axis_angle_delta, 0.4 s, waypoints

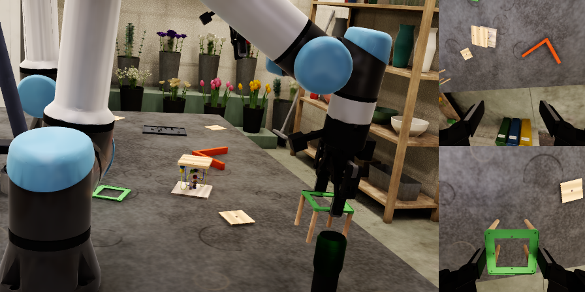R 531 -394 127, -5 8 -100, 10 99 8, 74. L 522 138 322, 14 -24 -96, 21 96 -20, 85. Camera 67 -1169 439, 30 92 -26, 95 -28 10

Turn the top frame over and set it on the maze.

right position: -0.5 10.5 5.9; rotation: 0.86 0.36 0.36 29.0; gripper: 6.4
left position: -2.2 -1.8 -0.5; rotation: -0.59 -0.64 -0.49 26.6
